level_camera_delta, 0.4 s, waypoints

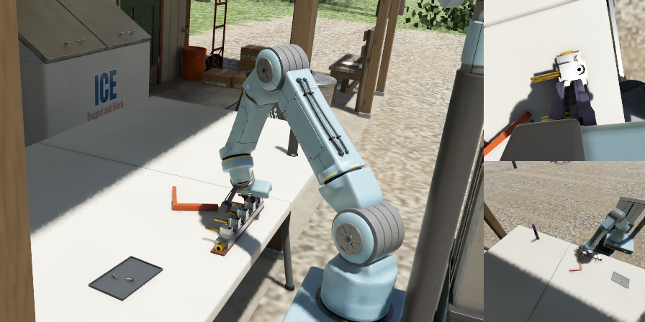R 78 680 1453, 25 85 47, 92 -6 -39, 14. Base. Camera 720, 3 36 93, 100 -9 0

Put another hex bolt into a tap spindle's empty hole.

R498500501500500500501 B500500500
